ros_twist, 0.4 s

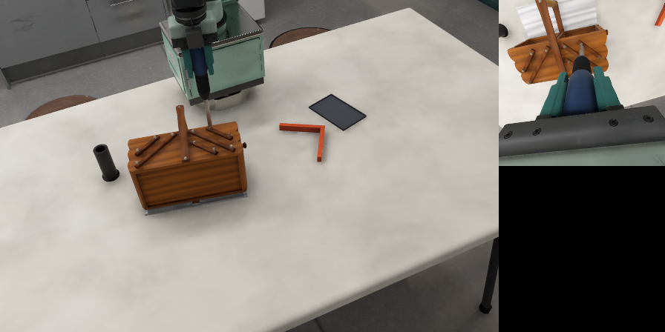R 352 -132 339, 0 0 -100, 22 97 0, 34. Camera 1240 -337 920, -67 22 -70, 39 92 -8

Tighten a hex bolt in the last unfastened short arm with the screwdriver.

twist: {linear: {x: -0.011, y: 0.003, z: -0.004}, angular: {x: 0.00, y: 0.00, z: 0.00}}
gripper: {position: 0.001}
